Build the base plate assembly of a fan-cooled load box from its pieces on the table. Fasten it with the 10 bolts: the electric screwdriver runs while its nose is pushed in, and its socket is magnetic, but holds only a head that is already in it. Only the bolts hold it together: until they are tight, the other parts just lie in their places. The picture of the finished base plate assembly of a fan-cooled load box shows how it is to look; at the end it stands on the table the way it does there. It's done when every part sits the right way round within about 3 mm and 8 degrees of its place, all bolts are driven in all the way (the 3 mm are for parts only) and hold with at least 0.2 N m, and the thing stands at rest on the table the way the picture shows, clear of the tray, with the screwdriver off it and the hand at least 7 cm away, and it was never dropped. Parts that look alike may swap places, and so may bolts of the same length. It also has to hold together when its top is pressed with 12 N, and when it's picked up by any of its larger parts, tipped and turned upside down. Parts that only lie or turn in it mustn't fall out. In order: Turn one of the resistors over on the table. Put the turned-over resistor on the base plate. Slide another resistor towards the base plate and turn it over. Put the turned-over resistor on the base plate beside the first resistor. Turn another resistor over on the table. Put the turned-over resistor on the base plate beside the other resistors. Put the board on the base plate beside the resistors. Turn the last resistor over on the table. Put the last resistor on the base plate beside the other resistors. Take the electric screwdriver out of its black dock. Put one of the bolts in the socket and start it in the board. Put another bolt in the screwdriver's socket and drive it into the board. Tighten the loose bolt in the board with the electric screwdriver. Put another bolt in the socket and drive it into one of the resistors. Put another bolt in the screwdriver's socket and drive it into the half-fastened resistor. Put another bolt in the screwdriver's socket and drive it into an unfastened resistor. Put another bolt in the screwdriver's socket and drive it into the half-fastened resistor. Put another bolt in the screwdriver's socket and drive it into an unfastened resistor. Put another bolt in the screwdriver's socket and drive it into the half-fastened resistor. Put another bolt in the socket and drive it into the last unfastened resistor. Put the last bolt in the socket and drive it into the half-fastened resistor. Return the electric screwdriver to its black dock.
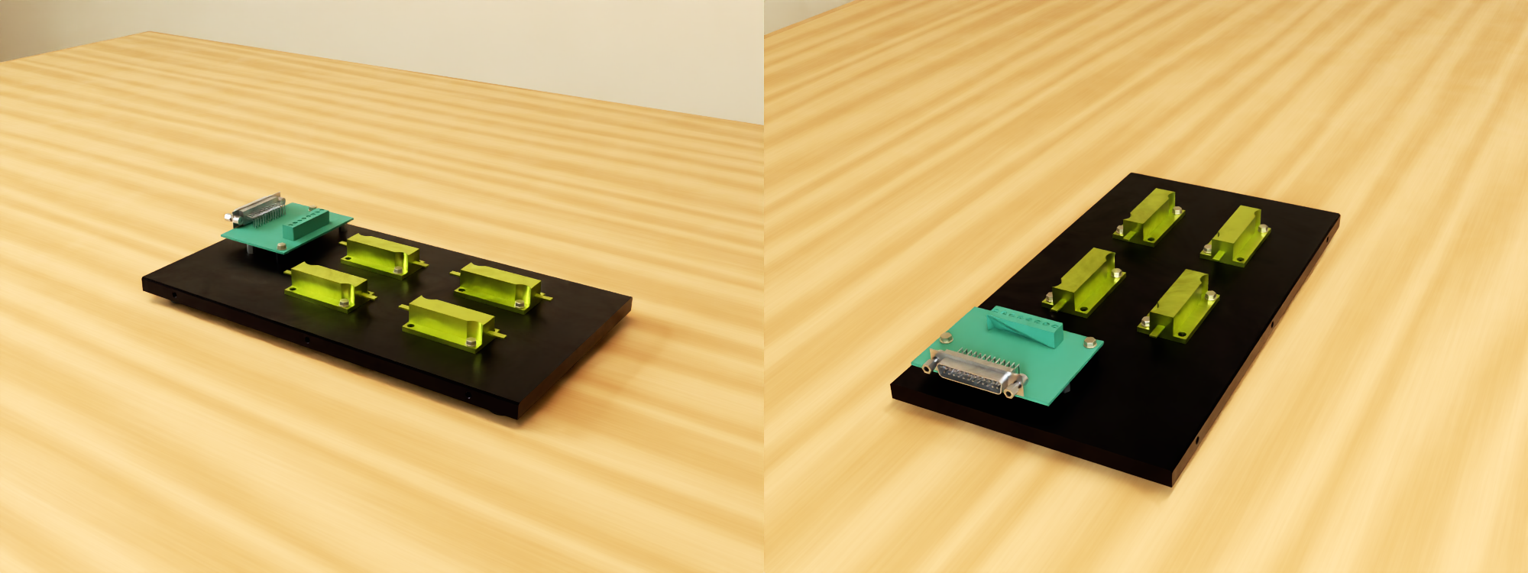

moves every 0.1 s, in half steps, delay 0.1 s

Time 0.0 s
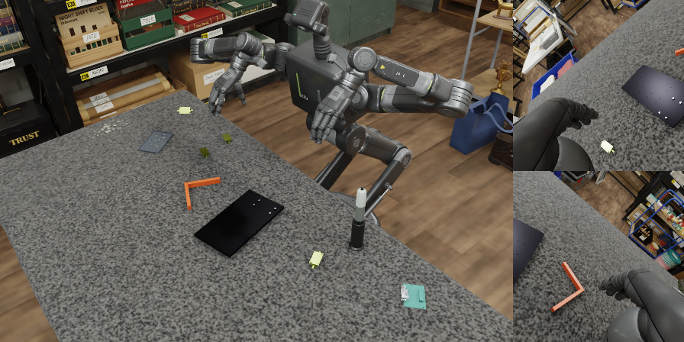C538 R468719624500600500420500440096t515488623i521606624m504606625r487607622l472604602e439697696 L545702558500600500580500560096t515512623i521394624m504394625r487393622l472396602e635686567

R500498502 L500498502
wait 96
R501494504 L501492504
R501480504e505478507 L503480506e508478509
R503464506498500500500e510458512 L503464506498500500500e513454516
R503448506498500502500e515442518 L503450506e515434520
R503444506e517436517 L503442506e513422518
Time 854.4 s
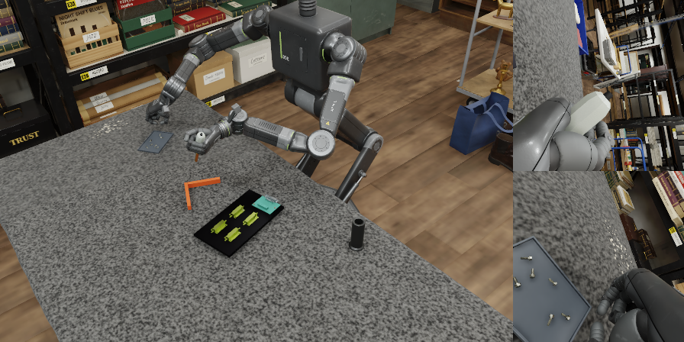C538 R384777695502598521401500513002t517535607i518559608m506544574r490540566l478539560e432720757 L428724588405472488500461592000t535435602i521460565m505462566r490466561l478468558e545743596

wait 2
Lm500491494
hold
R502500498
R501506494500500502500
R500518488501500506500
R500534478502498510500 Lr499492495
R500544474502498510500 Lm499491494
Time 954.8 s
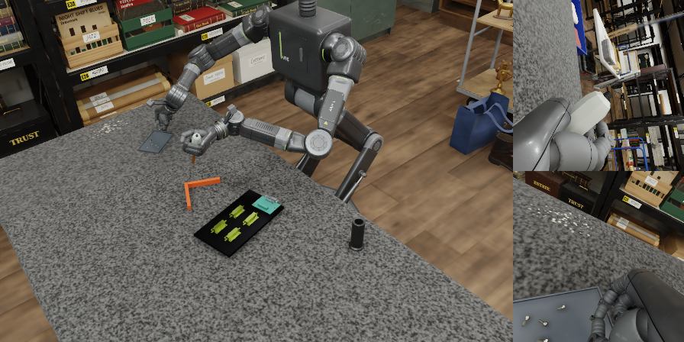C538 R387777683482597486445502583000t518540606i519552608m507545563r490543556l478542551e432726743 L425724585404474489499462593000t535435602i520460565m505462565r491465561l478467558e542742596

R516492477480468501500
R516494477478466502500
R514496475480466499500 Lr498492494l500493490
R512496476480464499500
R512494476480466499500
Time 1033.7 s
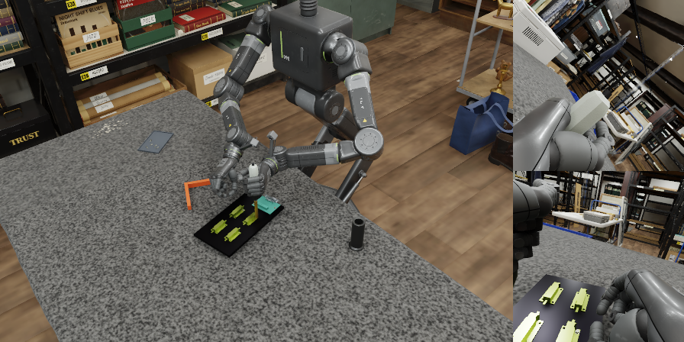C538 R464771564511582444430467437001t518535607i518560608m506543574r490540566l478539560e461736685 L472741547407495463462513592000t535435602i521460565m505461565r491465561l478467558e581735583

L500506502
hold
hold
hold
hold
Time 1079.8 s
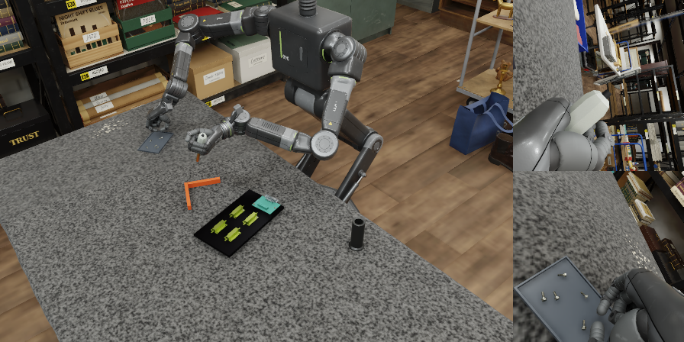C538 R385779684501600502400501500001t518535606i518559608m506543574r490540566l479539560e423697753 L429724587404473491502461592000t535435602i520460565m506461565r490465561l478467558e547744595

R500496500494460499500
R498496502494460499500
R498494500495460497500
R496494501495460497500 Lm499492495l501493491
R496494499495460497500 Lr498492494
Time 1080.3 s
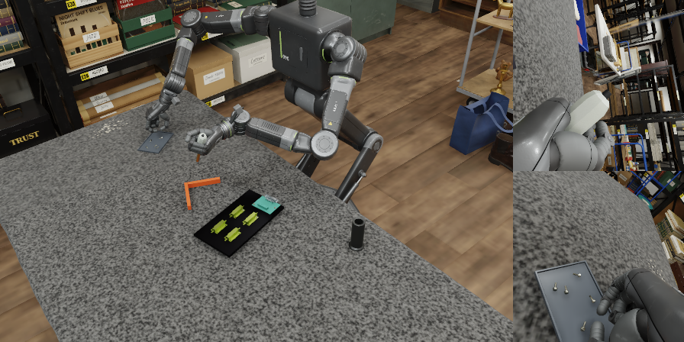C538 R385779683503600499406502465001t518535606i518559608m506543574r490540566l479539560e426695761 L429724587404473491502460592000t535435602i520459565m506461565r491465561l478467558e547744595

R496498501495460497500e502484512
R498498500495460495500
R496498503495462495500
R496498501495460495500
R496498499495460495500 Ll499491491
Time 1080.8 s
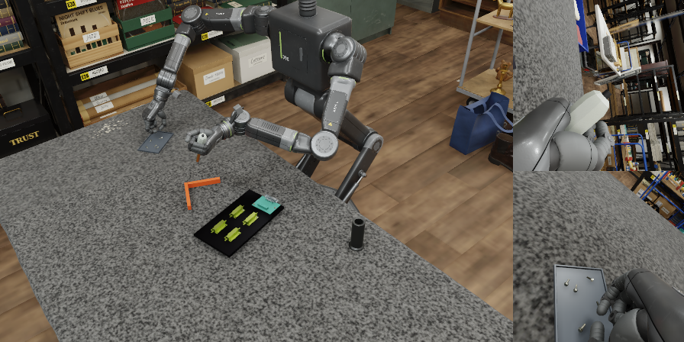C538 R384779684508600497424504435001t518535606i518559608m506543574r490540566l479539560e426692764 L429724587404473491502460592000t535435602i520460565m505461565r490465561l478467558e547744595

R495496497495460497500
R494496499495460497500
R496498499495458495500
R498498498495458495500
R500498498495458495500
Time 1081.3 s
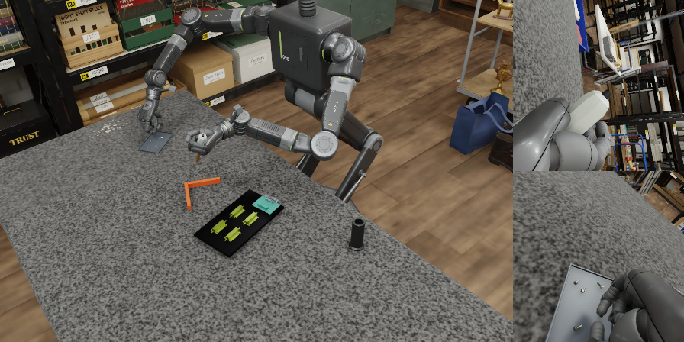C538 R382779683514599497452504413001t518535606i518559608m506543574r490540566l479539560e426694763 L429724587404473491502460592000t535435602i520459565m505461565r490465561l478467558e547744595

R500498498495458497500 Li501493494
R498498498495458497500
R496498499495458495500
R496498501495462495500 Lr500492495
R498498502497466496500 Lm500492495
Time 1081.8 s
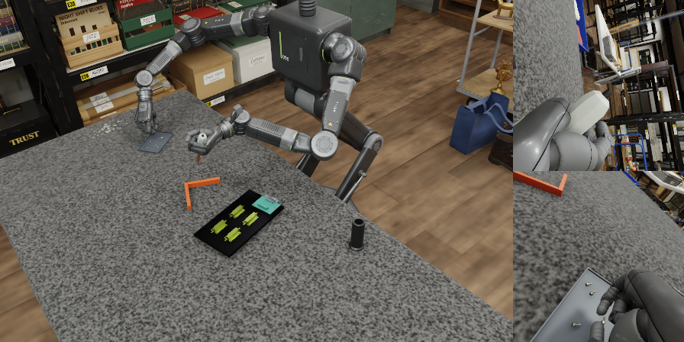C538 R381779683519598498486501401001t518535606i518559608m506543574r490540566l479539560e425702757 L429724587404473491502460592000t535435602i521459565m505461565r490465561l478467558e547744595

R500496502498476498500
R502496500498484498500 Ll499492490
hold
hold
hold
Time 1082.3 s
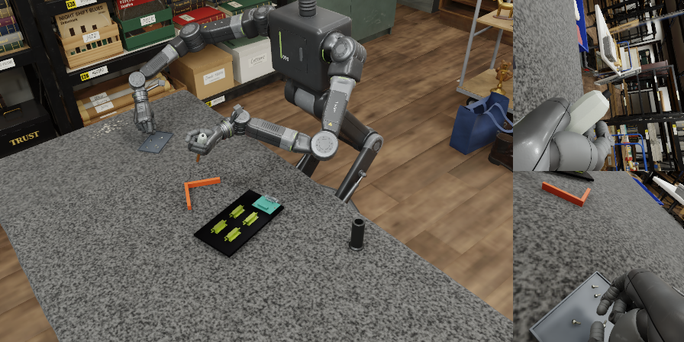C538 R380779684521598499502499400001t518535606i518559608m506543574r490540566l479539560e424705750 L429724587404473491502460592000t535435602i521459565m505461565r491465561l478467558e547744595

Lr498492494
Li500494493
hold
Ll500492490
hold
hold
Lr499492494
hold
hold
hold
hold
hold
hold
hold
hold
hold
hold
hold
Lr499492495
hold
hold
hold
hold
hold
hold
hold
Li501493494
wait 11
Li500493493
hold
hold
hold
hold
hold
hold
R502498500
Re504516497
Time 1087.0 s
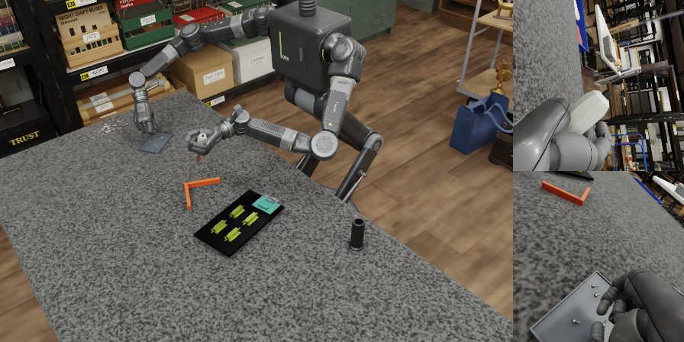C538 R380779684521598500502499400001t518535606i518559608m506543574r490540566l479539560e424705750 L429724587404473491502460592000t535435602i520459564m505461565r490465561l478467558e547744595

Re508528501
Re511534502
Re510534500
Re512534496
Re511534494
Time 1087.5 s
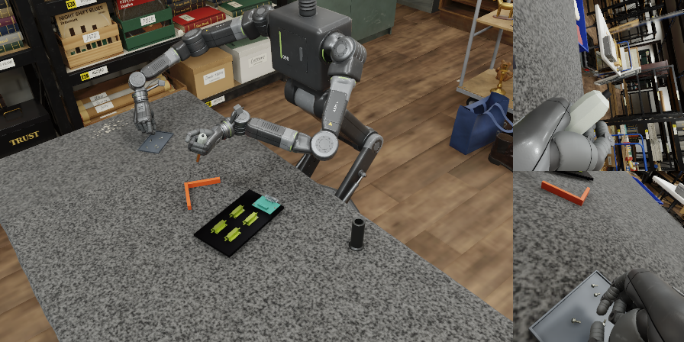C538 R380780684521598499502499400001t518535606i518559608m506543574r490540566l479539560e426711750 L429724587404473491502460592000t535435602i520459564m505461565r490465561l478467558e547744595

Re511532494
Re511534492
Re512534488
Re512532486
Re513532484
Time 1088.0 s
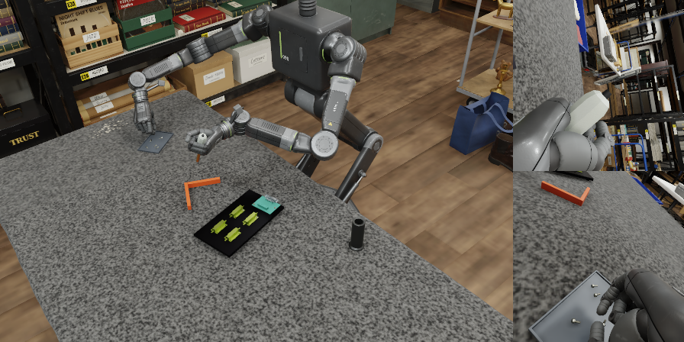C538 R380779684521598499501499400001t518535606i518559608m506543574r490540566l479539560e429720749 L429724587404473491502460592000t535435602i520459564m505461565r490465561l478467558e547744595

Re513532482
Re512532478
R502496500e512530476
Re513530471 Lr500492494
Re513528469
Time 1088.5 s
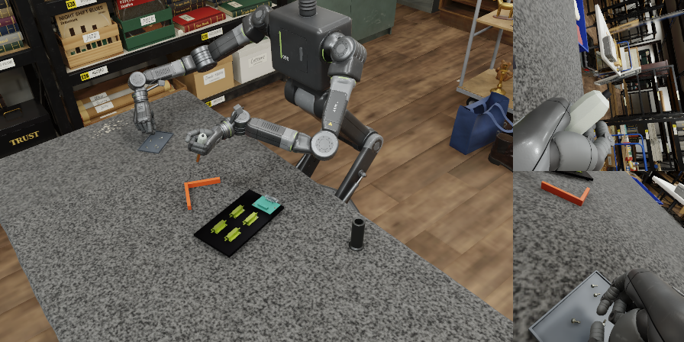C538 R380779684521598499501499400001t518535606i518559608m506543574r490540566l479539560e433728745 L429724587404473491502460592000t535435602i520459564m505461565r490465561l478467558e547744595

Re513526467
Re512524465 Lm500491496r499492494l500491490
Re510518466
hold
hold
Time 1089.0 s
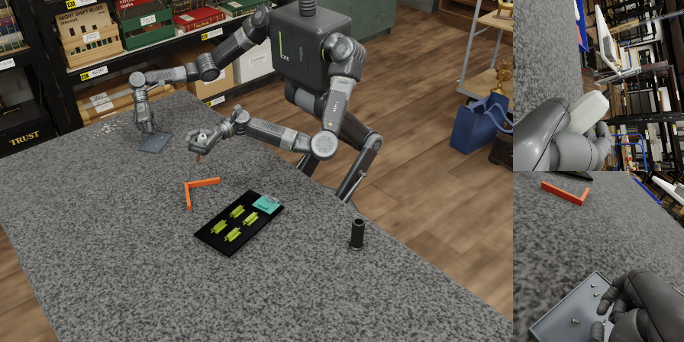C538 R380779684521598499501499400001t518535606i518559608m506543574r490540566l479539560e437734737 L429724587404473491502460592000t535435602i520459565m506461565r491465561l478467558e547744595

hold
Lr498492494
Lm500492495
hold
Lr499492495l500492490
hold
Lm499492495
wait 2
R506502501500496502500
R512508500502492502500
R520520499502486500500
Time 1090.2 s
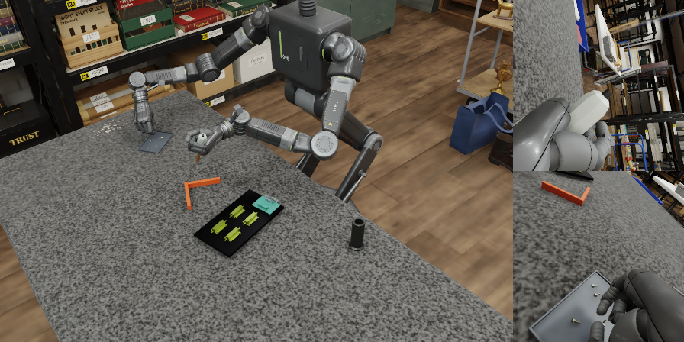C538 R380780684521598500502499400001t518535606i518559608m506543574r490540566l479539560e437734736 L429724587404473491502460592000t535435602i520459564m505461565r490465561l478467558e547744595

R526530496502480500500 Ll500493491
R522530496500482500500
R514524498500490500500
R506516499
R504510499
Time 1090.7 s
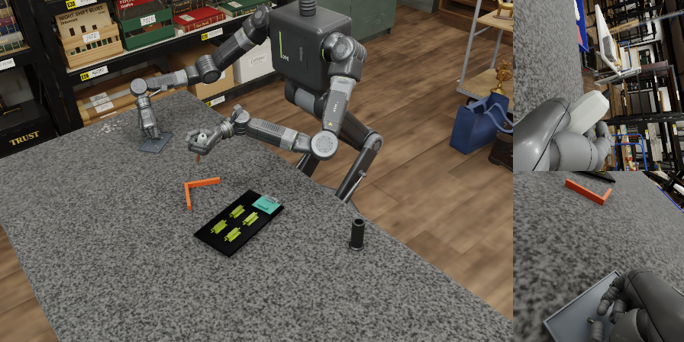C538 R384787683521598503515500401001t518535606i518559608m506543574r490540566l479539560e438735734 L429724587404473491502460592000t535435602i520459565m505461565r490465561l478467558e547744595

R502508500
R502510500
R502510500
R502512500
Ri500500501
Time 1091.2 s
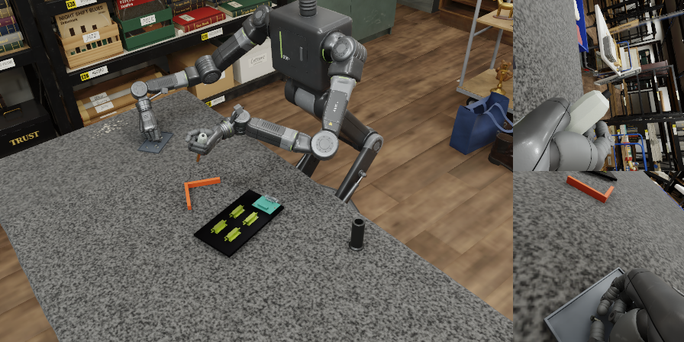C538 R385789683520598503515500401001t518535605i518559607m506543574r490540566l479539560e438735733 L430724587404473491502460592000t535435602i520459565m505461565r490465561l478467558e547744595

R502512502t500503501i500497501
Ri500497501
Ri500497501
Rt499502501i500497501 Lm500492495
R505508503i500497501
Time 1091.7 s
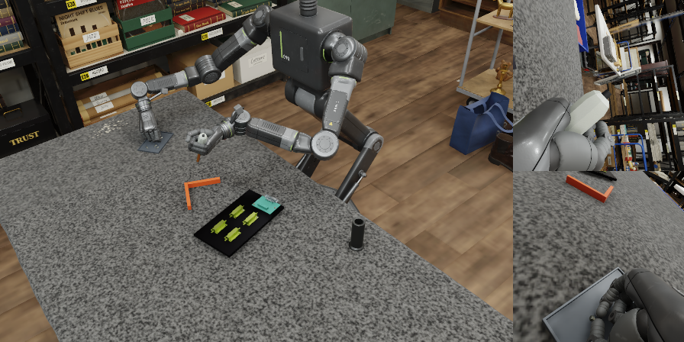C538 R384789683520598503515500401000t519538605i519555606m506543574r490540566l479539560e437735733 L430724587404473491502460592000t535435602i520459565m505461565r490465561l478467558e547744595

R505504503t499497501i500497501
R505498503t499498501i500500501 Lr499492494
R505492503t500504498i501496498m500500498r500500499l500500499
R505486503t500507497i501495497m500500497r500500497l500500497
R504480501t501507497i501494497m500500497l501500497
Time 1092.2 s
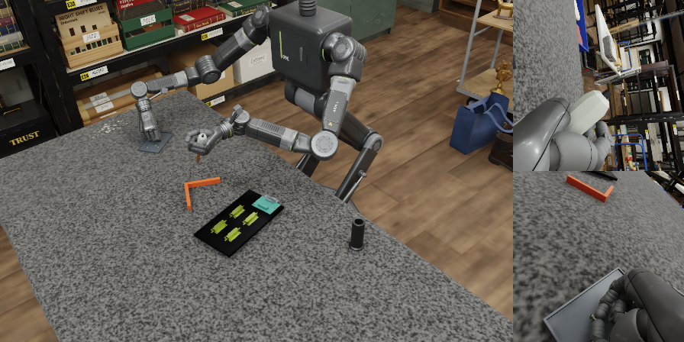C538 R384789683521598504515500401000t518538605i519552607m506543574r490540566l479539559e438735734 L429724587404473491502460592000t535435602i520459564m505461565r490465561l478467558e547744595

R504474499t501507497i501493497m500500497r500500497
R504472499t501508497i501492496m500500497r500500497l501501498
R504470499t501509496i502491495m500500497l500500498
R504470499t501510495i502491494m500500497r500501497l500500498 Li501493494
R504478499t501510494i502490493m500500497l500501498
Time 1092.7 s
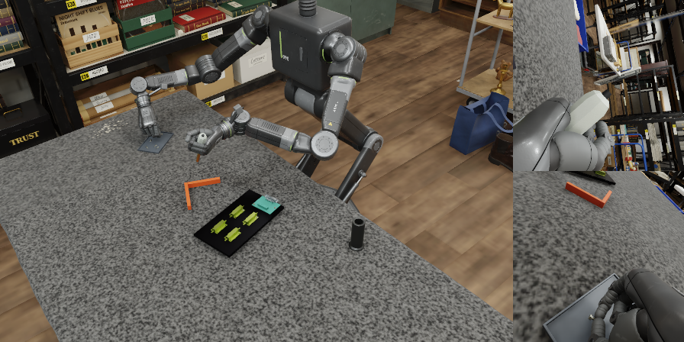C538 R385783683520598503515500401000t517539606i519552608m507543569r490540561l479539555e438735735 L429724587404473491502460592000t535435602i520459564m505461565r490465561l478467558e547744595

R504488499t501511494r500501498
Rt502511493m500501498r500501498
Rt502512493i502489492m500501498l500501498
Rt502512492i502488491r500501498
Rt502513492m500501498
